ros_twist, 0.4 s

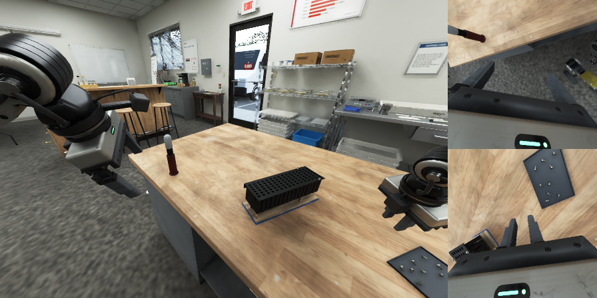R 498 -352 128, 25 -19 -95, -94 -30 -19, 23. L 347 281 289, 42 0 -91, -78 -51 -36, 108. Base. Camera 129 22 476, 87 22 -45, 24 -97 0

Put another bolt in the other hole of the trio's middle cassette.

right_twist: {linear: {x: -0.130, y: -0.119, z: -0.123}, angular: {x: 0.42, y: 0.36, z: -0.36}}
right_gripper: {position: 0.023}
left_twist: {linear: {x: 0.000, y: 0.000, z: 0.000}, angular: {x: 0.00, y: 0.00, z: 0.00}}
left_gripper: {position: 0.108}
cmd_vel: {linear: {x: 0.000, y: 0.000}, angular: {z: 0.000}}
